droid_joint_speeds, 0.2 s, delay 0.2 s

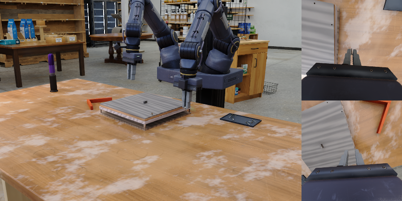R joints -16 48 5 83 -32 55 55, 544 -59 147, 9 -1 -100, -28 -96 -2, 21. L joints -7 55 -30 72 8 53 -16, 581 292 80, 1 -3 -100, 1 100 -3, 6. Torso joints 505. Base. Camera 1568 932 431, -74 -62 -27, -64 76 0

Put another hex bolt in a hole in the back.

[0.00, 0.00, 0.00, 0.00, 0.00, 0.00, 0.00, 0.81, -0.17, 0.02, 0.09, 0.12, 0.07, -0.80, 0.07, 1.00, 0.000, 0.000, 0.000, 0.00]
